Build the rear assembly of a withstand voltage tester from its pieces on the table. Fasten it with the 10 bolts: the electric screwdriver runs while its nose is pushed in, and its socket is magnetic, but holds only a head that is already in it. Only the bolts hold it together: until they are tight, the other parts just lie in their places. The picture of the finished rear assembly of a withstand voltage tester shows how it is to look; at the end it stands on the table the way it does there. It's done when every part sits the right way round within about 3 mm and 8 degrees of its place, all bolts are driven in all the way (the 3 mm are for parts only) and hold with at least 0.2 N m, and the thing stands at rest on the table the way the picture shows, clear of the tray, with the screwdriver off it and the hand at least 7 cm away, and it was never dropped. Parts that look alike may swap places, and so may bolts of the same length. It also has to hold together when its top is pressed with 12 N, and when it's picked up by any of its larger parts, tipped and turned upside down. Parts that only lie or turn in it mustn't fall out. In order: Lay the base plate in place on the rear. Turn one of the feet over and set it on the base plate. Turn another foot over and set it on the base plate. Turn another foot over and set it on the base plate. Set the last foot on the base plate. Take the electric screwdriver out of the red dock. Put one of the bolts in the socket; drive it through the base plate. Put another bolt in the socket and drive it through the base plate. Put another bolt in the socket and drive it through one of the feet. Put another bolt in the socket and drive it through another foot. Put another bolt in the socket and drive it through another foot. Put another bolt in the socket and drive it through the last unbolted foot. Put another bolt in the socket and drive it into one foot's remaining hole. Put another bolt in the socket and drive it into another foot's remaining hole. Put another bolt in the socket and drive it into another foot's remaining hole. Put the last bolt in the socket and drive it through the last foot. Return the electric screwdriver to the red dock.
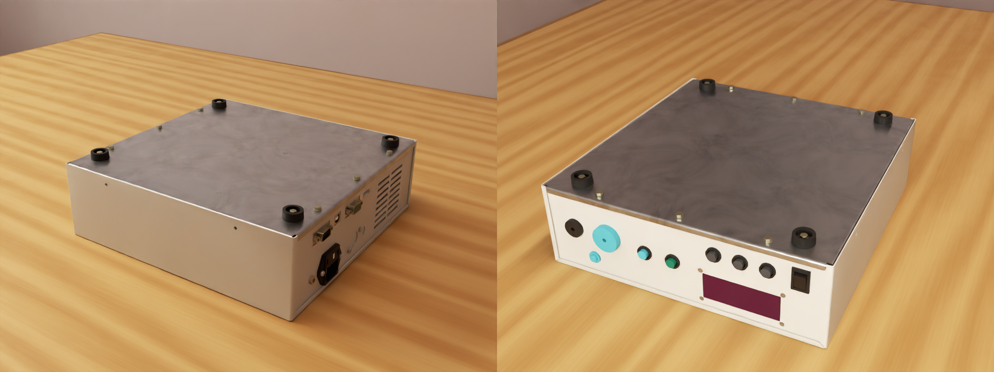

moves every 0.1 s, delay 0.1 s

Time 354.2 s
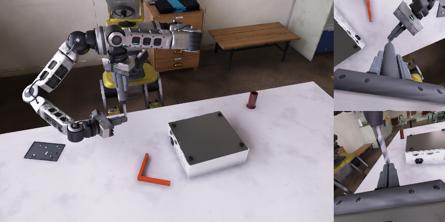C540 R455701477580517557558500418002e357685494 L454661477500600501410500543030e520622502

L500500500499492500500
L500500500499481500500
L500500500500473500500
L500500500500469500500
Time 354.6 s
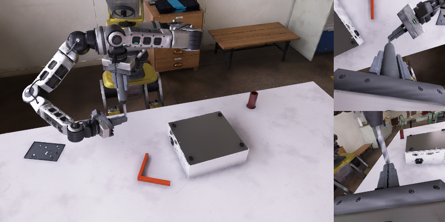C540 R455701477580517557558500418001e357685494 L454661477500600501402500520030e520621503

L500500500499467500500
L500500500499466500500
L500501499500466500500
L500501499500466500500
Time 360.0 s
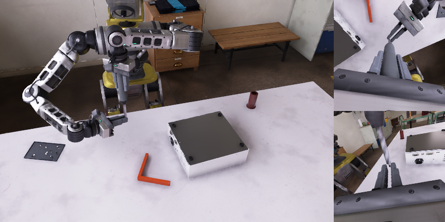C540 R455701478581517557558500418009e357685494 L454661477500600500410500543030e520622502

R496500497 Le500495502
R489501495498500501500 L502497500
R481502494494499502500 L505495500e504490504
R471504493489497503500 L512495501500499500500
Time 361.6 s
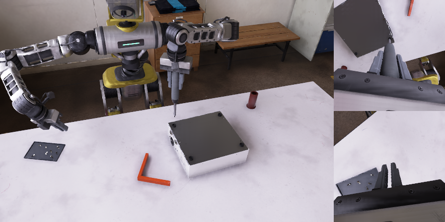C540 R382712467530593523595472485009e330651515 L514660478499600500404499527030e562623526

R458531494483482516500 L550499499500496500500
R461533495485483515500 L550500500500496499500
R466532496486484514500 L550501501500496499500
R475525497489488511500 L550504501500496500500
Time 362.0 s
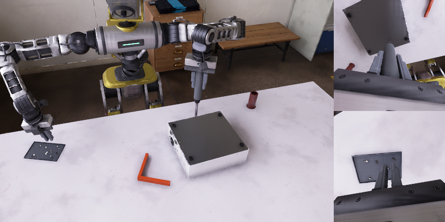C540 R368725465508599507599491512009e329647519 L534660478500600500402500522030e570627537

R484516498493492507500 L549507501500496500500
R491509499496496504500 L547510500500496500500
L544511499500496500500
L541513499500496500500e506505512
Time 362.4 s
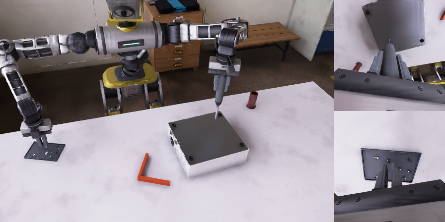C540 R363730464501600500598499519009e328646520 L557665478499600500401499515030e575631544

L538513500500496499500
L530510501
L520506501500498500500
L510502500
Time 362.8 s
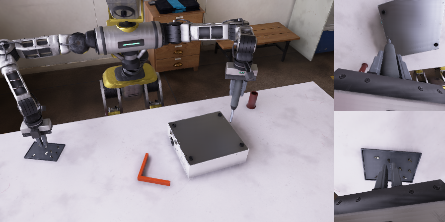C540 R363730464501600500598499519009e328646520 L568669479499600501401499512030e576633548

L503500500
hold
hold
hold
hold
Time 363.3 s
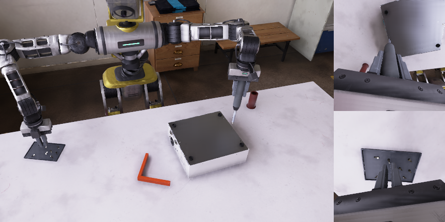C540 R363730464501600500598499519009e328646520 L569670479499600501401499512030e576633548

hold
hold
hold
hold
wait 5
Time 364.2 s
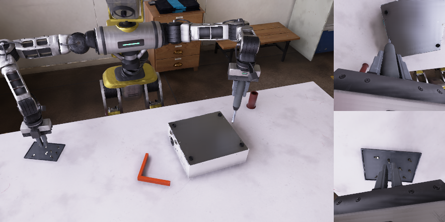C540 R363730464501600500598499519009e328646520 L569670479499600501401499512030e576633548

hold
hold
hold
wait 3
L500500500
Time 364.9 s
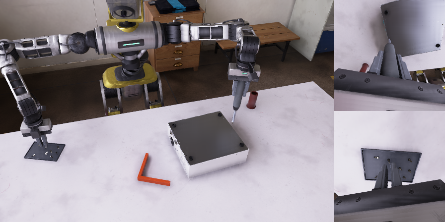C540 R363730464501600500598499519009e328646520 L569670479499600501401499512030e576633548

R500503499500501500500 L501504500
R501508498500503500500 L501509499
R501511499500504500500 L501512498
R500512499500504500500 L500513498
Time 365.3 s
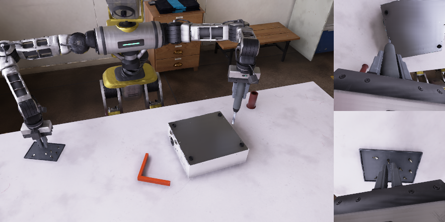C540 R364732464501600500599499515009e329648519 L570674478499600501401499511030e577635548

R499509499500503500500 L500510499
R499506499 L500506500
L500503500
L499502500
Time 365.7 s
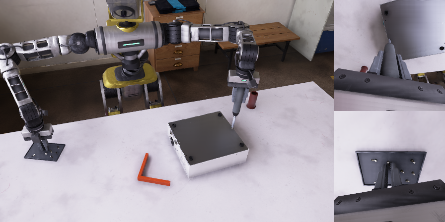C540 R363735463501600500599499513009e329649518 L570677478499600500401499511030e577636548

R500501500500500500491
hold
L500501500
hold
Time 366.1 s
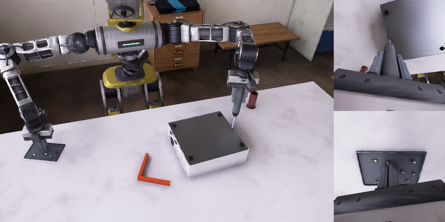C540 R363735463501600500599499513001e329649518 L570677478500600500401500512030e577636548

hold
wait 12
L499501500
L498501499
L498501499
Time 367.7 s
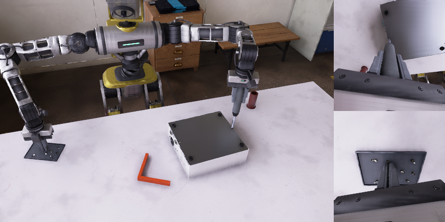C540 R363735463501600500599499513002e329649518 L569677478500600500401500511030e577636548

L498501499
L500499500
L501498501
hold
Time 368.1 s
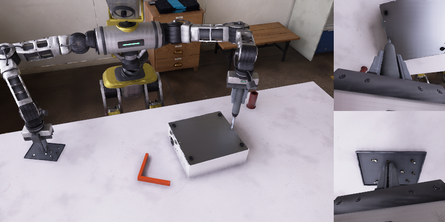C540 R363735463501600500599499513002e329649518 L569678478499600500401499512030e577636548

hold
hold
hold
hold
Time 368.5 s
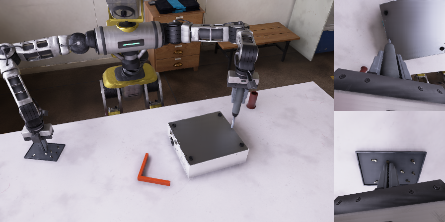C540 R363735463501600500599499513002e329649518 L569678478499600500401499512030e577636548

hold
hold
L500500500
L499502500
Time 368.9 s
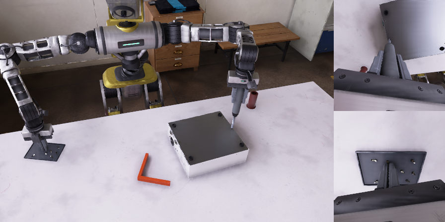C540 R363735463501600500599499513002e329649518 L569678478499600500401499512030e577636548

L499503500
L500503500
L500502500
L500503500
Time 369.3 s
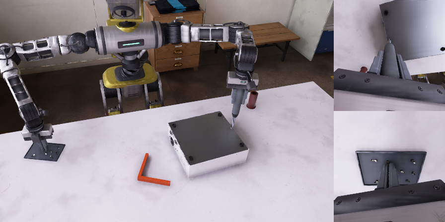C540 R363735463501600500599499513002e329649518 L569679478500600500401500512030e577637548

hold
hold
hold
hold
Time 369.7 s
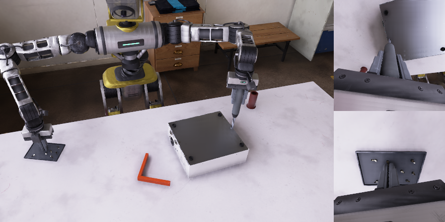C540 R363735463501600500599499513002e329649518 L569679478500600500401500511030e577637548

hold
hold
L500503500
L500505500
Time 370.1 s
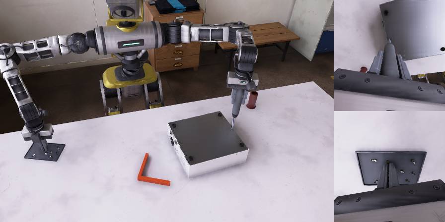C540 R363735463501600500599499513002e329649518 L569679478500600500401500512030e577637548

L500506500
L500506500
hold
L500506500
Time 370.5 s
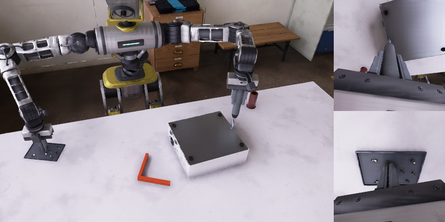C540 R363735463501600500599499513002e329649518 L569680478500600500401500511030e577637548

hold
L500506500
L500506500
L500507500
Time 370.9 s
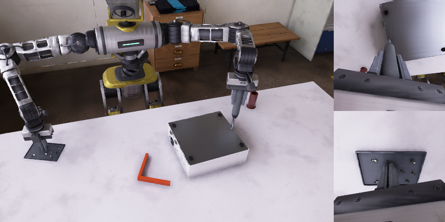C540 R363735463501600500599499513002e329649518 L569680478500600500401500511030e577637548

hold
hold
L500507500
hold
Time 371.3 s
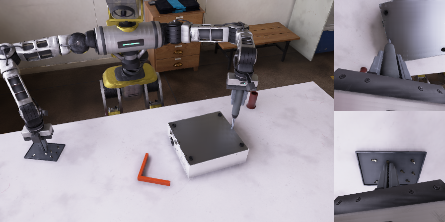C540 R363735463501600500599499513002e329649518 L569680478500600500401500511030e577637548

hold
L500507500
hold
hold
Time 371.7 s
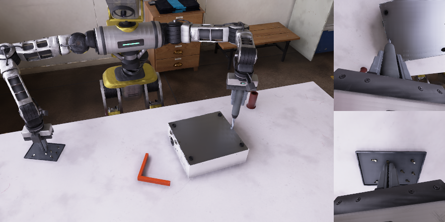C540 R363735463501600500599499513002e329649518 L569680478500600500401500511030e577637548

L500507500
hold
hold
L500507500
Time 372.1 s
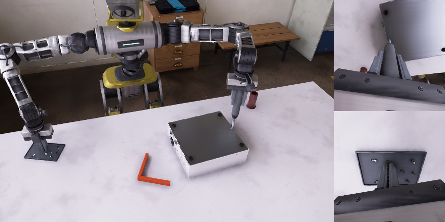C540 R363735463501600500599499513002e329649518 L569680478500600500401500511030e577637548

hold
hold
L500507500
hold
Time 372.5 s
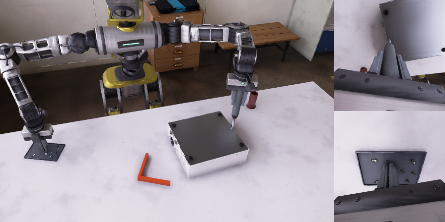C540 R363735463501600500599499513002e329649518 L569680478500600500401500511030e577637548

L500508500
hold
hold
hold
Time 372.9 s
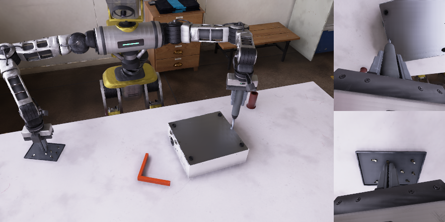C540 R363735463501600500599499513002e329649518 L569680478500600500401500511030e577637548

hold
hold
hold
hold
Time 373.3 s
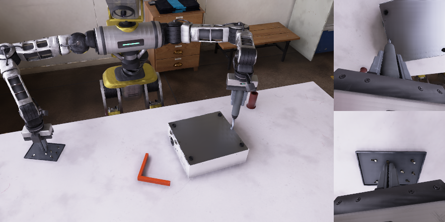C540 R363735463501600500599499513002e329649518 L569681478500600500401500511030e577637548

hold
L500508501
hold
L500507500
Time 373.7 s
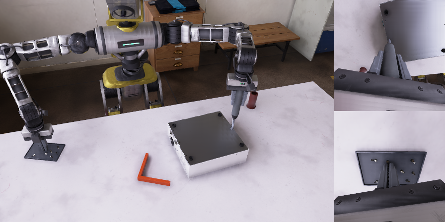C540 R363735463501600500599499513002e329649518 L569681478500600500401500511030e577638548

hold
hold
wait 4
Le500544492
Re500500500
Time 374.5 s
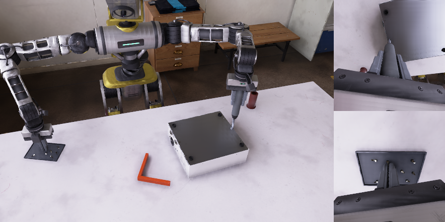C540 R363735463501600500599499513002e329650519 L569681478501600500401501512030e577642547

Le500526498
hold
R501499500
R502496500 L500504500
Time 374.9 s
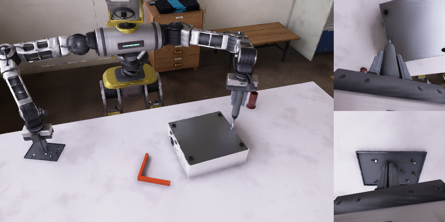C540 R363735463501600500599499513002e329650519 L569681478500600500401500511030e577648546

R506493501502502499500 L500501501
R512490502504504496500 L500496501
R524490503507507492500 L500491501
R536490504510512489500 L499485501e499489499
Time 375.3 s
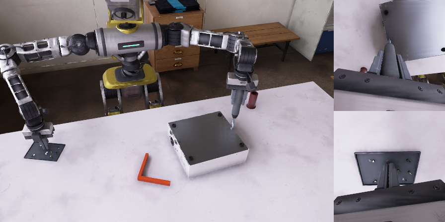C540 R367732464505600505600495508002e329651518 L569680478500600500401500511030e577647546

R544491506513515487500 L493479501500499500500e499484499
R547491507515516485500 L485482500500497500500e498484498
R549491508516516485500 L474487500500494500500e497484497
R551489508518516485500 L462490501500492500500e496485496
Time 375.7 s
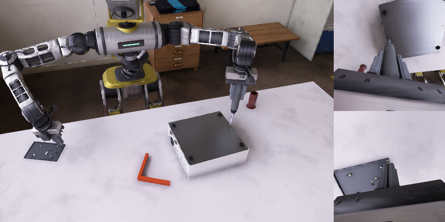C540 R387728467528594521595476483002e332660512 L565672478499600500400499508030e576640545

R551486508519515486500 L453491501500491500500e494484493
R549487507520514487500 L450493500500490500500
R549486506520513488500 L449494500500490500500
R550485507522513489500 L448494500500490500500
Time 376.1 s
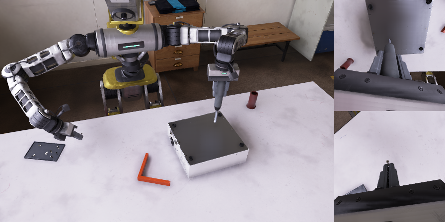C540 R412721471554574540581468450002e338670505 L541669478500600500400500492030e573635539

R550485507523512489500 L449495500500490500500e487489479
R549485506522510489500 L451496500500490500500
R549488506523509490500 L452496499500490500500
R549491507525509491500 L450495498500490500500
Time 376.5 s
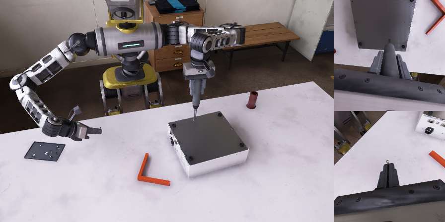C540 R434714474571547552567479429002e348680499 L519667478500600500403500477030e566631529

R545492506524507491500 L449493497500490500500
R540493504521506492500 L448494499500489501500
R531496503516504494500 L449494500499489501500
R520498502510503496500 L450494502500490500500e469486480
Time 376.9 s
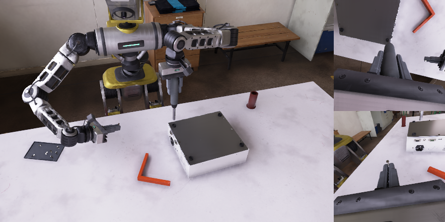C540 R451711476579521557559497419002e358690497 L497665477500600500408500461030e554626518

R510499501506502498500 L451494502500490500500
R504499501 L451495501500490500500
L450495501500490500500
L448495501499489500500
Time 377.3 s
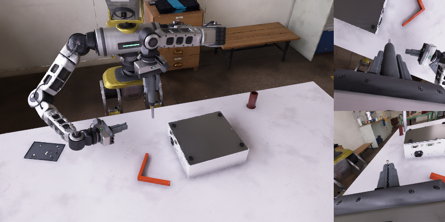C540 R454711477581517557558501418002e360692496 L475663477500600501415501448030e537621509

L452495500499490500500
L459495500500492500500
L470496501500494501500
L481498501500496501500
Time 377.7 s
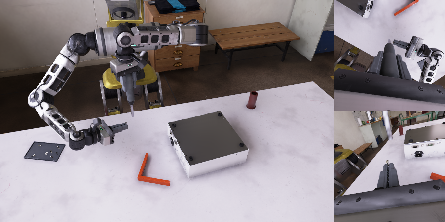C540 R454711476581517557558500418002e360692496 L457661477501600500422501438030e522617505

L491498500
hold
L500499500
hold
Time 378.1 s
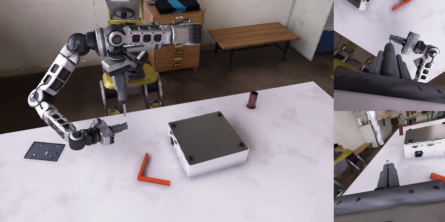C540 R454711477581517557558500418002e360692496 L454661477500600500423500436030e520617505

hold
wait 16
R500497500
R500492501
R501486501
